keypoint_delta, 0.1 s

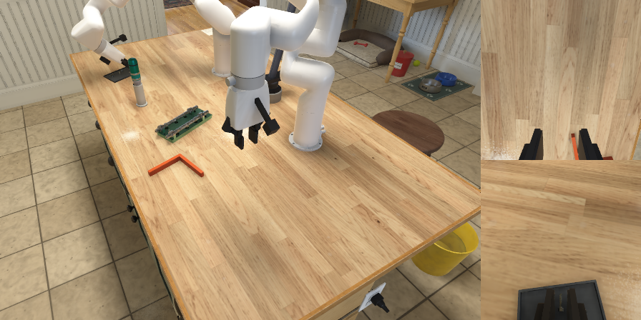R -564 724 1568, 50 74 45, 68 0 -74, 12. L 16 502 669, -1 100 0, -83 0 -56, 34. Camera 771, 0 66 76, 100 0 0

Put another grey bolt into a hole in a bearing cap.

R503510501498500502498500502 L500500500
